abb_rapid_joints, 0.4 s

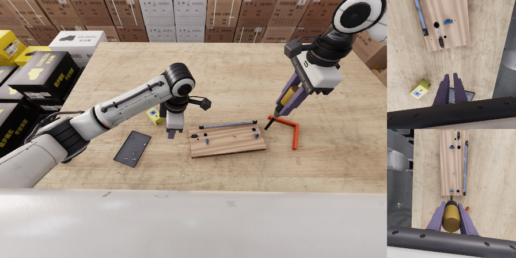R joints 87 57 -84 105 90 -94 -41, 452 -277 220, 0 0 -100, 100 -1 0, 34. L joints 52 15 -65 94 50 -115 161, 422 92 91, -2 20 -98, -100 -10 0, 12. Torso joints 400. Base. Camera 138 2 594, 52 1 -86, 1 -100 0
T_ROB_R: MoveAbsJ [87.3,56.6,-84.1,104.8,89.6,-93.7,-41.4], vmax, fine, tool0;
T_ROB_R: g_MoveTo 33.8;
T_ROB_L: MoveAbsJ [52.2,14.8,-65.0,94.5,49.6,-114.9,161.2], vmax, fine, tool0;
T_ROB_L: g_MoveTo 11.9;
Set_torso [400.5];
Set_base [0.0,0.0,0.0];

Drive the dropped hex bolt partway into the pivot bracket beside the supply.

T_ROB_R: MoveAbsJ [86.5,64.9,-83.0,109.5,90.1,-93.6,-40.0], vmax, fine, tool0;
T_ROB_R: g_MoveTo 24.3;
T_ROB_L: MoveAbsJ [54.1,8.6,-67.0,88.6,48.4,-114.1,157.8], vmax, fine, tool0;
Set_base [6.4,-0.3,-10.2];
